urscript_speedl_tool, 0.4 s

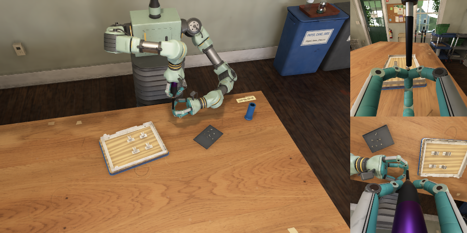R 4 874 980, -4 100 -1, -100 -4 5, 24, tips 0 -22 144, 17 9 144, -17 9 144. L 3 1009 978, -94 7 -33, -32 -50 80, 0, tips 0 7 133, 6 -4 133, -6 -4 132. Base. Camera 1165, 1 73 68, 100 -2 0

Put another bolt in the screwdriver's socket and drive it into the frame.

speedl(in_tool([0.003, -0.001, 0.021, 0.00, 0.00, 0.00]), a=5) # right
rq_move(239) # right
set_thumb([0.000, 0.000, 0.000]) # right
set_index([0.000, 0.000, 0.000]) # right
set_middle([0.000, 0.000, 0.000]) # right
speedl(in_tool([0.000, 0.000, 0.000, 0.00, 0.00, 0.00]), a=5) # left
rq_move(255) # left
set_thumb([0.000, 0.000, 0.000]) # left
set_index([0.000, 0.000, 0.000]) # left
set_middle([0.000, 0.000, 0.000]) # left
set_base([0.000, 0.000, 0.000])
